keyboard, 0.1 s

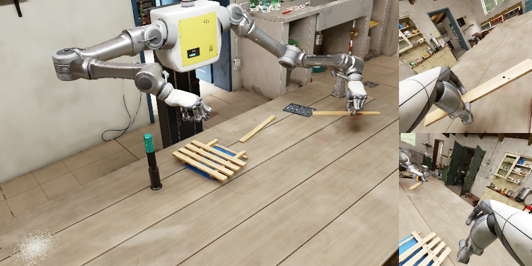R -44 591 1117, 29 94 16, 88 -19 -43, 24, tips 15 22 122, 17 78 124, 7 47 80, -11 43 71. L 629 773 1427, -13 98 -18, -5 17 98, 10, tips 17 -32 121, 18 -67 123, 7 -48 67, -11 -47 60. Base. Camera 876, -4 50 87, 100 7 0

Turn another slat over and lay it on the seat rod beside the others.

R> d10 r7 w7 i2 l3 L> a16 r14 s5 k2 j2 x10
